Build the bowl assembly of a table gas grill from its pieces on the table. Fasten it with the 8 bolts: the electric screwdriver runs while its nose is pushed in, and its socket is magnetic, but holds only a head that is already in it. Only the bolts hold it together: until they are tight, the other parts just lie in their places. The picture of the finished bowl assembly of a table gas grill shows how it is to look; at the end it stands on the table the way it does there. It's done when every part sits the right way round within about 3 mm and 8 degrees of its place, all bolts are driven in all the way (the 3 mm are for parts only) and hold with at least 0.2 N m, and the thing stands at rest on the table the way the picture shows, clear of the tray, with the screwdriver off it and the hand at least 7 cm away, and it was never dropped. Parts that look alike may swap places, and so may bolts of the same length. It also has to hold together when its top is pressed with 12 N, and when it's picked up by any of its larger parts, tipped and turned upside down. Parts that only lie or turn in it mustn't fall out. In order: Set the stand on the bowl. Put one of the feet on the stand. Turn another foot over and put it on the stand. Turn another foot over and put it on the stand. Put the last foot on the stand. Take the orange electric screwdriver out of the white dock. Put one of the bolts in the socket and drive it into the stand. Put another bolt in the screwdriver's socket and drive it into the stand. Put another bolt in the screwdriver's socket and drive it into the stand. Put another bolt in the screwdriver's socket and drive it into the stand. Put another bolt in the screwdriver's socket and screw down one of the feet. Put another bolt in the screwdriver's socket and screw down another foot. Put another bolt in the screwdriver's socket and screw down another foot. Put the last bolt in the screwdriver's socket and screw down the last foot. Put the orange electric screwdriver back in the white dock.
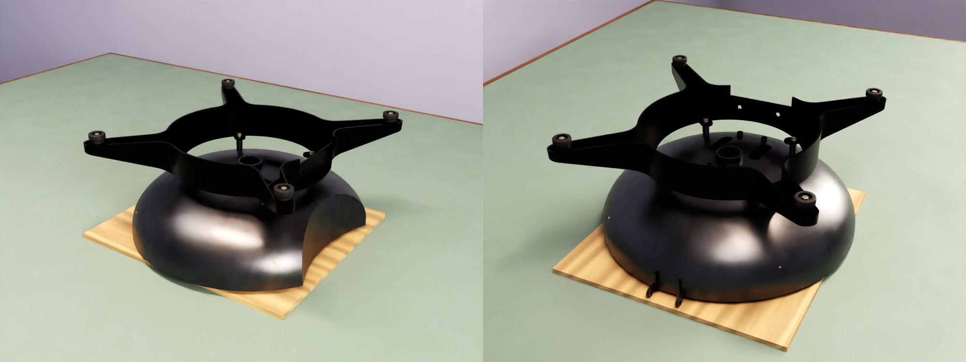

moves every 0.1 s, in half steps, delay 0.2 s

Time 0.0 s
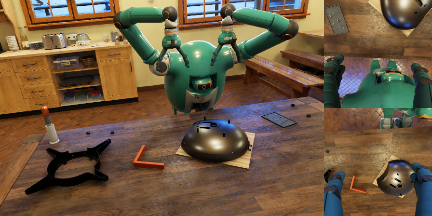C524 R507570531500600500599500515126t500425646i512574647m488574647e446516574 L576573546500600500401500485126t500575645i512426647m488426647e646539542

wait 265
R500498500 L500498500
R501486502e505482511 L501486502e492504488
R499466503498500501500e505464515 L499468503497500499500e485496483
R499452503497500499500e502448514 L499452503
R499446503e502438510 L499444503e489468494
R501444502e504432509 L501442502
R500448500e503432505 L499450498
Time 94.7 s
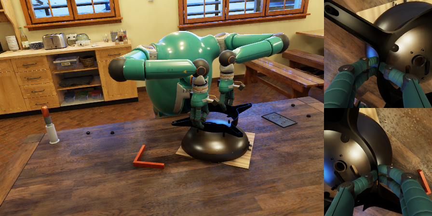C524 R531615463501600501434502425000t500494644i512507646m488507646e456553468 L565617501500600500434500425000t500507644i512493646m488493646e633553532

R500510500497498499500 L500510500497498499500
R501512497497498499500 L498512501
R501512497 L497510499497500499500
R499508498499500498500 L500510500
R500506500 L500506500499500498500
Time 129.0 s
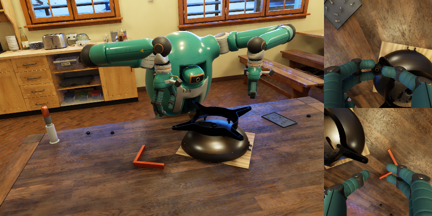C524 R496592455500600500434500425033t500474645i512525646m488525646e427542483 L594606500501600501467501405011t500515629i512487630m488487630e649545553

L497516499
hold
L500500500
hold
hold
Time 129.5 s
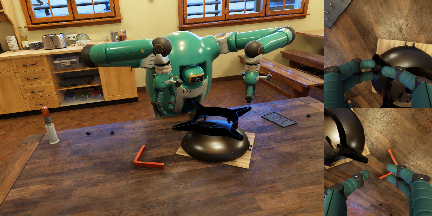C524 R496592456500600500434500425033t500474645i512525646m488525646e427542483 L592609498500600500464500407011t500515629i512487630m488487630e647547549

hold
hold
Lt500497499i500503499m500503499
hold
hold
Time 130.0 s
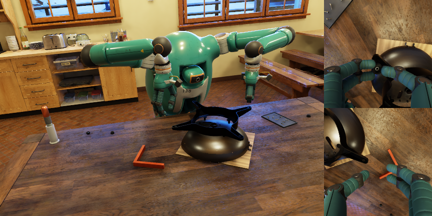C524 R496592456500600500434500425033t500474645i512525646m488525646e427542483 L592609498500600500464500407009t500514629i512488630m488488630e647547549

Lt500496498
hold
hold
L500502500
L497508499
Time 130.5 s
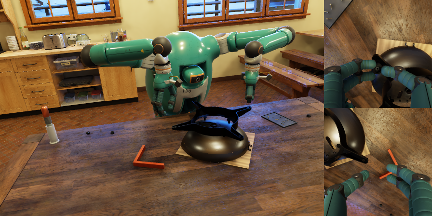C524 R496592456500600500434500425033t500474645i512525646m488525646e427542483 L592609498500600500464500407009t500514630i512488630m488488629e647547549

L497514499
L497522499m500502500
L497524499
L497522499
L499516498t500495497
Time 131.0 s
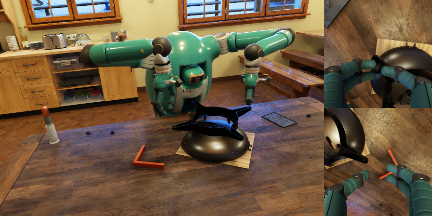C524 R496592456500600500434500425033t500474645i512525646m488525646e427542483 L591613498500600500464500407008t500514630i512488630m488489630e647549548

L502510499
L502506499
hold
L500502500
hold
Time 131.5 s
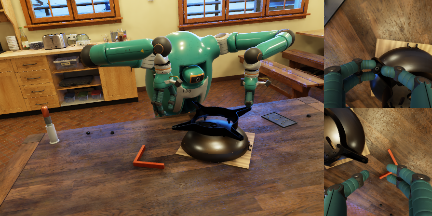C524 R496592456500600500434500425033t500474645i512525646m488525646e427542483 L591616498499600500464500407008t500514630i512488630m488488630e647551548

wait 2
Li500502500
L500504500
L501506502
L501506502
hold
L498504501t500496497
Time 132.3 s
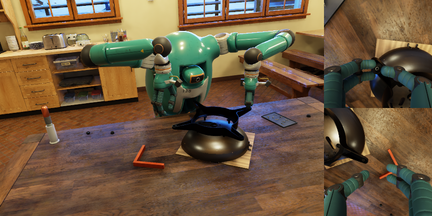C524 R496592456500600500434500425033t500474645i512525646m488525646e427542483 L591616498500600500464500407008t500514629i512488630m488488630e647551548

Lt500498499i500501500m500501500
Lt500501500i500499500m500499500
Lt500502500i500498500m500498500
Lt500503500i500497500m500497500
hold
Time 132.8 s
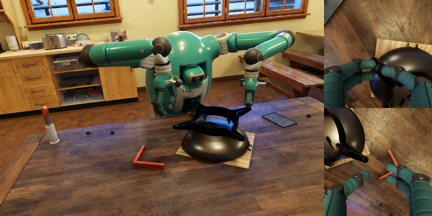C524 R496592456500600500434500425033t500474645i512525646m488525646e427542483 L591616498500600500464500407009t500514629i512488630m488488630e647551548

hold
hold
Li500499500m500499500
hold
hold
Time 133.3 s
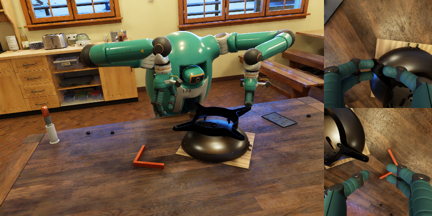C524 R496592456500600500434500425033t500474645i512525646m488525646e427542483 L591617498500600500464500407015t500517629i512485630m488485630e647551548

hold
hold
hold
hold
hold
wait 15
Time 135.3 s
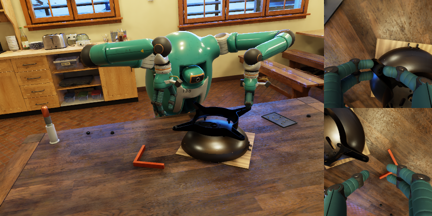C524 R496592456500600500434500425033t500474645i512525646m488525646e427542483 L591617498500600500464500407016t500517630i512484630m488485630e647551548

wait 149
L500498500
hold
L500498500
L500498500
L500496500
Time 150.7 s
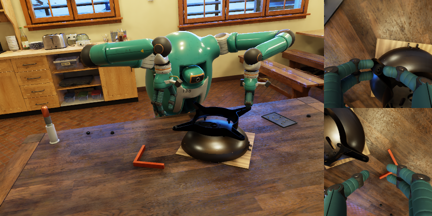C524 R496592456500600500434500425033t500474645i512525646m488525646e427542483 L591616498500600500464500407016t500517630i512484630m488485630e647551548

hold
hold
hold
hold
hold
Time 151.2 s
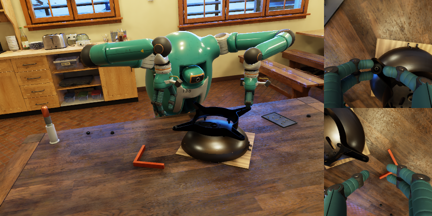C524 R496592456500600500434500425033t500474645i512525646m488525646e427542483 L591616498500600500464500407016t500517630i512484630m488485630e647551548

hold
hold
hold
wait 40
Lt500501500i500498500m500498500
hold
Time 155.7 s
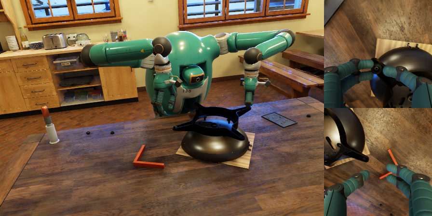C524 R496592456500600500434500425033t500474645i512525646m488525646e427542483 L591616498500600500464500407016t500517630i512484630m488485630e647551548

Lt500503500i500497500m500497500
hold
hold
hold
Lt500502500i500498500m500498500
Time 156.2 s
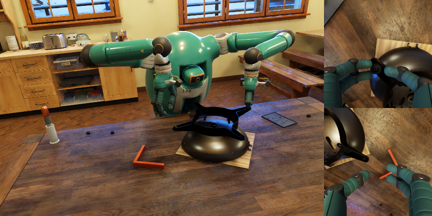C524 R496592456500600500434500425033t500474645i512525646m488525646e427542483 L591616498500600500464500407022t500520629i512481630m488481630e647551548

hold
Lt500501500
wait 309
L500496500
R508502503 L498482501
R518504505 L497468499t500504500i500496500m500496500
R529508506 L491456500500504500500t500506500i500494500m500494500
R538512507 L480454500500508500500t500503500i500497500m500497500
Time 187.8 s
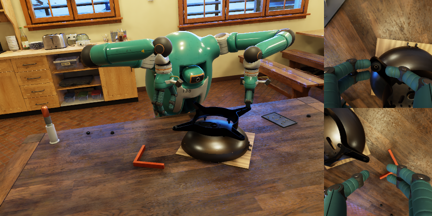C524 R498592456500600500434500425033t500474645i512525646m488525646e428542483 L591613498500600500464500407025t500522629i512479630m488480630e647550548

R543514507 L472466502502512499500t500509501i500490501m500490501
R545512508 L466480503502514499500t500503500i500497500m500497500e482484480
R545512508 L462490504500514500500t500508503i500490505m500490505
R544512510 L461492507500514500500t500503503i500498501m500498501
R544512510 L463494506500514500500t500506504i500492507m500491507
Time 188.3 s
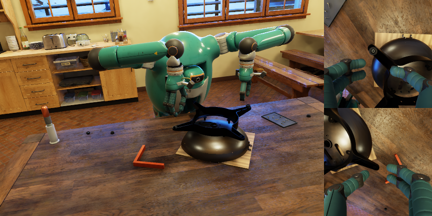C524 R508596458500600500434500425033t500474645i512525646m488525646e435544477 L584605498500600501455500411042t500530630i512471631m488471631e643545545

R544512509 L463496506500516500500t500505505m500495505
R543514507500502500500 L464496503500516500500t500512512i500492511m500492511
R544514509 L464496503500514500500t500507507i500498502m500498502
R544514510 L464496503500514500500t500508507i500492506m500492507
R544512510e539502489 L465496505500514500500t500501500i500499501m500499501
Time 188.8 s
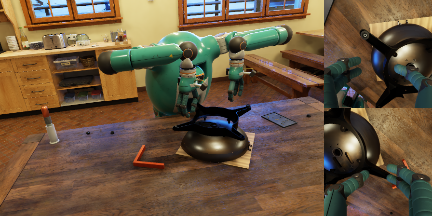C524 R520599460499600500434500425033t500474645i512525646m488525646e446547472 L574603500500600500443501418065t500542641i512460642m488460642e638544539

R536510507 L469496503500512500500t500504502i500491504m500491504
R528508504 L475498503500510500500t500511501i500489502m500489502
R521508502 L483500501500506500500t500518502i500482502m500481502
R513502500 L489496501500504500500t500524501i500477501m500477501
R506500499 Lt500520500i500481500m500481500
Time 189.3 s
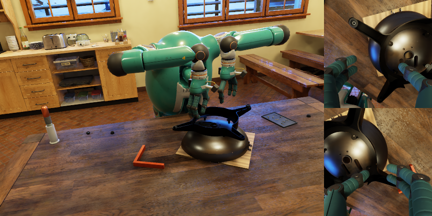C524 R530602462499600500434500425033t500474645i512525646m488525646e455548469 L566603501501600500434501425087t500552645i512448646m488448647e633544534

L498500501t500511499
Lt500505499
Lt500501500i500499500
hold
hold
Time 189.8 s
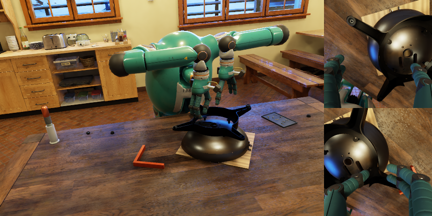C524 R531602462500600500434500425033t500474645i512525646m488525646e457549468 L565602501501600500434501425126t500575645i512426647m488426647e632543533

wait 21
Lt500496500i500504500m500504500
R500504500 L500502500t500491503i500507502m500507502
R499510498 L498506501t500481505i500515504m500514504
R499516498500498500500 L497510499t500470505i500523505m500523505
R501520497 L499512498t500469503i500524504m500524504
R504524498501498502500 L499514498500498500500t500477499i500518501m500519501
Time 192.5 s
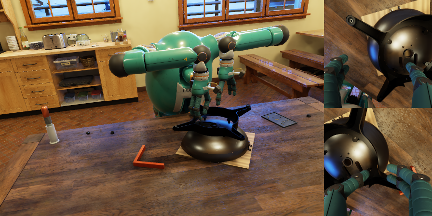C524 R531603462500600500434500425033t500474645i512525646m488525646e457549468 L565603501501600500434501425108t500562650i512436649m488436650e632544533

R503524497 L499514498t500487497i500512499m500512499
R501524497 L500514500t500491496i500509498m500509498
R502524499500498500500 L500514500t500491494i500510496m500510496
R503524501 L498516501t500513497i500502496m500502496
R502522499 L497518499501498502500t500500498i500508497m500508497
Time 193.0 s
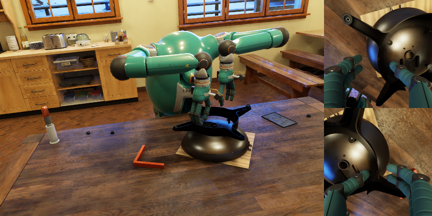C524 R532610461499600500435499424033t500474645i512525646m488525646e458552468 L565607500501600501434501425052t500531648i512462650m488462651e632546533

R499522498 L500520500t500500499i500504498m500504498
R497524499 L500524500i500505499m500505499
R498526501 L498532501t500495500i500505500m500506500
R500524500 L499538503t500496500m500505500
R500520500 L501538502t500499500i500501500m500501500
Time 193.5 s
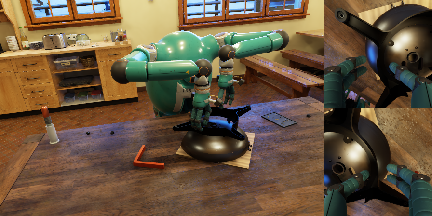C524 R532616461499600500435499424033t500474645i512525646m488525646e458556468 L564612500500600501435501424044t500531645i512470646m488470647e632549532

R500516500 L502532499498498501500t500492498i500506498m500506498
R501510502 L502524499t500483494i500513496m500513496
R501506502 L500514500t500476491i500519494m500519494
Lt500505503i500497502m500496502
L500502500t500513505
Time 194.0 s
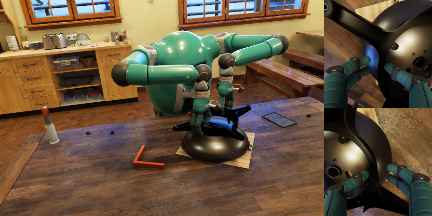C524 R532620461499600500435499424033t500474645i512525646m488525646e458558468 L565621501500600500436500424019t500517642i512481644m488482644e632554532

hold
Lm500495501
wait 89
Rt500504500i500496500m500496500 Lt500496500i500504500m500505500
Rt500512500i500488500m500489500 Lt500489500i500512500m500513500
Rm500489500 Lt500489500i500512500
